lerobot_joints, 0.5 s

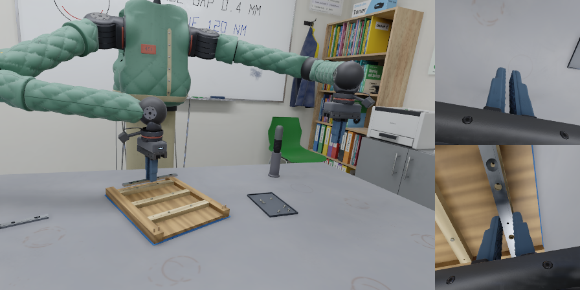R joints 60 38 -86 113 -117 85 144, 625 -68 53, -1 0 -100, -93 -37 1, 15. L joints 67 67 -73 97 80 -86 -155, 759 523 202, -1 0 -100, -7 -100 0, 7. Torso joints 754. Camera 1452 -152 362, -91 33 -23, 33 94 7
{"right_j1.pos": 60.2, "right_j2.pos": 37.7, "right_j3.pos": -86.4, "right_j4.pos": 113.0, "right_j5.pos": -117.5, "right_j6.pos": 85.4, "right_j7.pos": 143.6, "right_grip.pos": 14, "left_j1.pos": 66.7, "left_j2.pos": 67.3, "left_j3.pos": -73.3, "left_j4.pos": 97.2, "left_j5.pos": 80.2, "left_j6.pos": -85.8, "left_j7.pos": -155.1, "left_grip.pos": 7, "t1.pos": 753.9}

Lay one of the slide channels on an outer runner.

{"right_j1.pos": 59.6, "right_j2.pos": 37.5, "right_j3.pos": -86.7, "right_j4.pos": 112.1, "right_j5.pos": -118.2, "right_j6.pos": 84.7, "right_j7.pos": 143.2, "right_grip.pos": 0, "left_j1.pos": 66.7, "left_j2.pos": 67.3, "left_j3.pos": -73.3, "left_j4.pos": 97.2, "left_j5.pos": 80.1, "left_j6.pos": -85.8, "left_j7.pos": -155.0, "left_grip.pos": 8, "t1.pos": 753.9}
